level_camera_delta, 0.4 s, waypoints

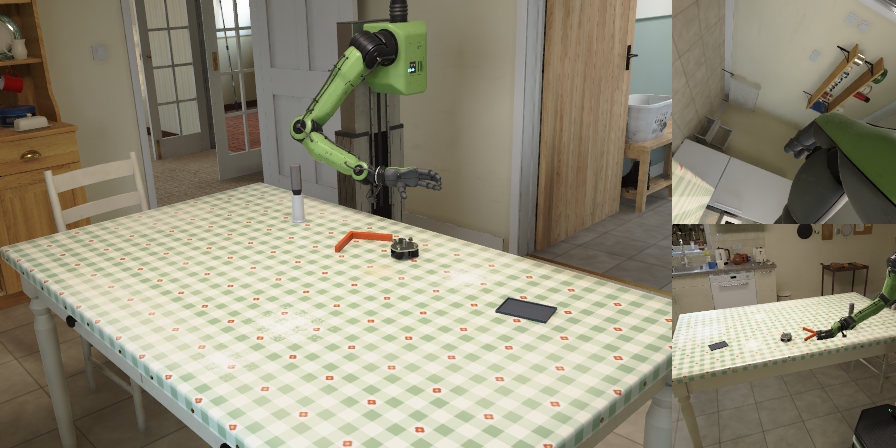R 231 572 1988, 36 14 -92, 93 -13 34, 96, tips 15 -12 123, 21 104 125, 4 106 125, -13 107 121. Base. Camera 686, -2 32 95, 100 5 0

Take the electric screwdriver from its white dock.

R479519494500500502500t500500500i500502500m500500500r500500500 B410507405
